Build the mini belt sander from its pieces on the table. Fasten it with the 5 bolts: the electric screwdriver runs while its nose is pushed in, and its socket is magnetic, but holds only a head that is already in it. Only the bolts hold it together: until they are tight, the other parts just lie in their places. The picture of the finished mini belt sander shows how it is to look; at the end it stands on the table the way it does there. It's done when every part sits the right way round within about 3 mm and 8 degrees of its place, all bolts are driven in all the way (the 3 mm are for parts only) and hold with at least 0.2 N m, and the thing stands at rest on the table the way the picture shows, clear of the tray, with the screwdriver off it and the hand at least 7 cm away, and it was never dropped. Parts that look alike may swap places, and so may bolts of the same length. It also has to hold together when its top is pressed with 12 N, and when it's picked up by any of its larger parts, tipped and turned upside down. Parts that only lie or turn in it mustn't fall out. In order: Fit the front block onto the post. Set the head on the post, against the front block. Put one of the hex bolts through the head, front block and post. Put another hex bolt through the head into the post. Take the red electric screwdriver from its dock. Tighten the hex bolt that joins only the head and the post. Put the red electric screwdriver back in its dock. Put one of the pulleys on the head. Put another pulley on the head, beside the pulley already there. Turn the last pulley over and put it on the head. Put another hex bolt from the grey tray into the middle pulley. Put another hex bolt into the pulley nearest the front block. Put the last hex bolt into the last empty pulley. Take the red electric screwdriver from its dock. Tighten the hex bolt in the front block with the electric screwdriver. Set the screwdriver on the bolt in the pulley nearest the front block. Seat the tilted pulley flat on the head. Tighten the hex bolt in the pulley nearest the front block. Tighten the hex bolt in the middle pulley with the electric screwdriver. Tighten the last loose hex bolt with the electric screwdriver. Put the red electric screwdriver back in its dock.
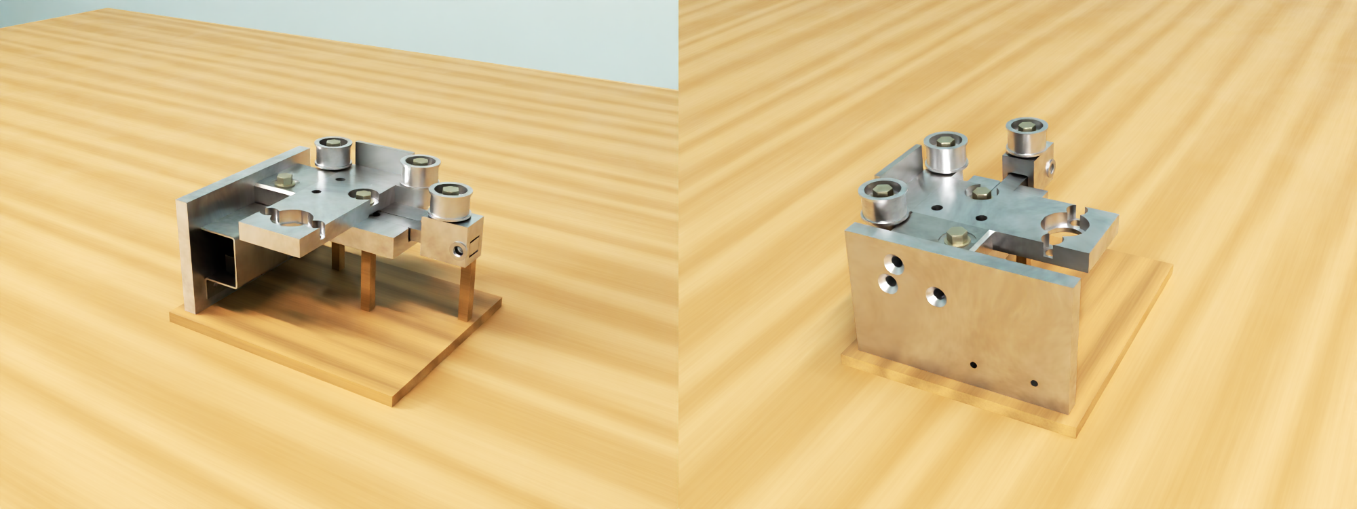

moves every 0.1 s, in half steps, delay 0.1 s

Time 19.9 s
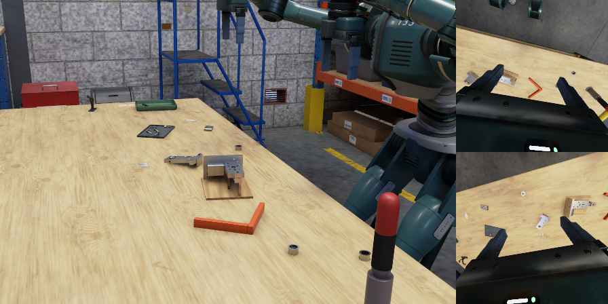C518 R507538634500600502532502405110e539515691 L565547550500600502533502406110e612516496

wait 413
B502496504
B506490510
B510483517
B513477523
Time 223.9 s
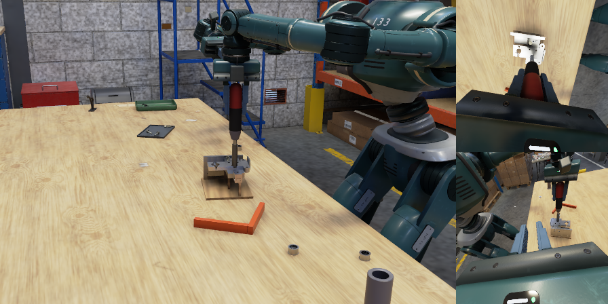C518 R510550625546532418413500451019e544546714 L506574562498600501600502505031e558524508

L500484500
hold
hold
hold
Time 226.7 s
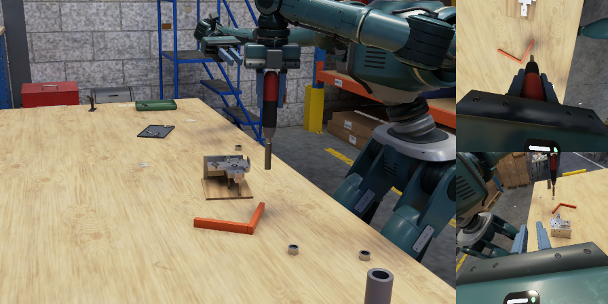C518 R510550625546532418413500451019e545546714 L525559512498600501600502505031e591522476

L539496402
L538498400
L538500400
L537502401
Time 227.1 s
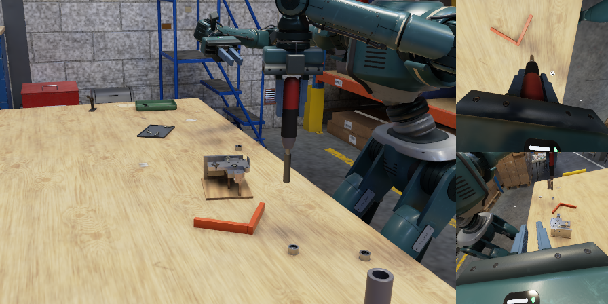C518 R510550625546532418413500451019e545546714 L533559491498600501600502505031e605524470

L536500404
L536498404
L536496404
L538496403
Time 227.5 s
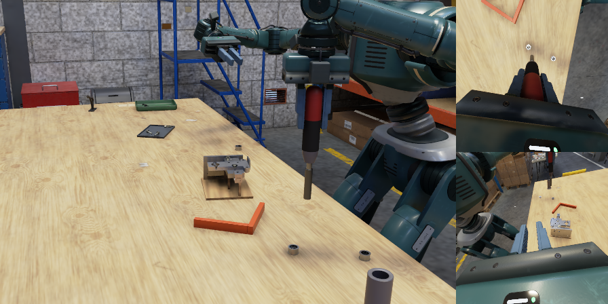C518 R510550625546532418413500451019e545546714 L541559471498600501600502504031e614525468

L538496403
L539496404e528494497
L539496404
L537494406
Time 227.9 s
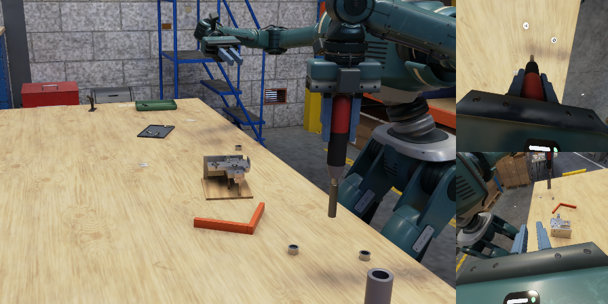C518 R510550625546532418413500451019e545545714 L549559451499600501600501505031e620525467

L538494403
L535492402
L530500413
L524512431
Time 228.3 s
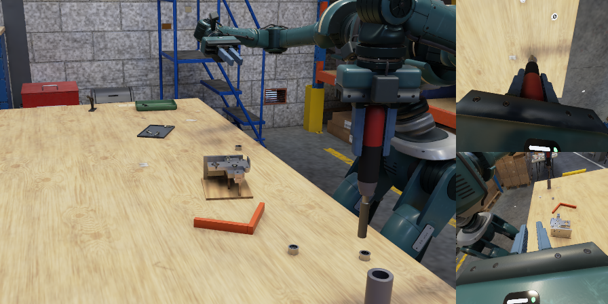C518 R510550625546532418413500451019e545545714 L556558430499600501600501505031e619524467

L514522455
L507526480
L500520497
hold
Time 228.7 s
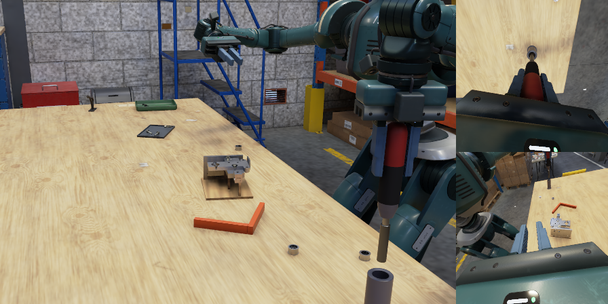C518 R510550625546532418413500451019e545545714 L559563422499600500600501505031e618526467

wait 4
L500498500
hold
hold
hold
